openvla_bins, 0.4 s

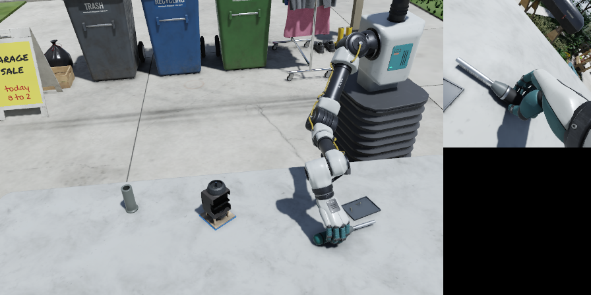R 370 280 1236, 8 80 59, 40 52 -76, 30, tips 15 21 124, 21 67 125, 4 65 126, -12 64 121, -28 63 109. Base. Camera 1750, -6 -81 -58

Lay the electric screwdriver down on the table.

128 128 128 128 128 128 40 128 123 132 128 130 128 127 131 129 128 129 129 128 128 128 128 128 128
